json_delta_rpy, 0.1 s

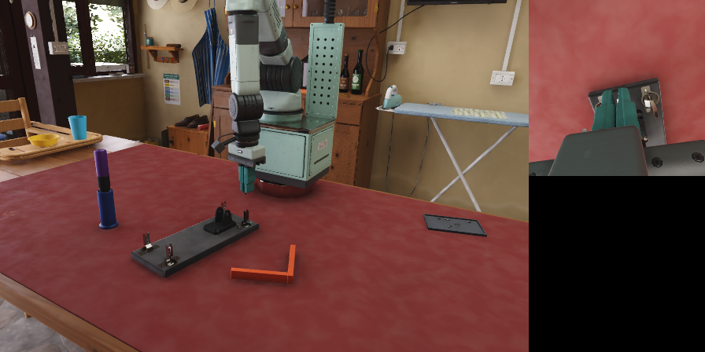R 282 30 859, -3 1 -100, 21 98 0, 6. Camera 1125 572 1240, -82 -47 -33, -51 86 2

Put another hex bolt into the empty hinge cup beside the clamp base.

{"arm": {"position": {"x": 4.8, "y": -8.8, "z": -3.7}, "rotation": {"roll": -0.1, "pitch": -1.2, "yaw": 0.4}, "grip": 0.00}}
